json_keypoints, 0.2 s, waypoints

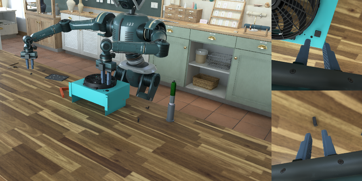R 419 -644 63, 0 0 -100, -59 81 0, 23. L 512 203 195, 0 0 -100, -1 100 0, 29. Base. Camera 1641 1207 770, -75 -53 -38, -59 80 5
{"right": {"points": [418.5, -643.5, 182.9, 431.1, -661.3, 63.0, 406.2, -626.8, 62.8]}, "left": {"points": [512.2, 202.8, 315.0, 511.4, 227.5, 195.1, 512.2, 178.9, 195.0]}, "base": [0.0, 0.0, 0.000]}

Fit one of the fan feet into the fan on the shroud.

{"right": {"points": [414.1, -648.5, 173.7, 425.7, -665.2, 53.8, 402.7, -633.0, 53.6]}}
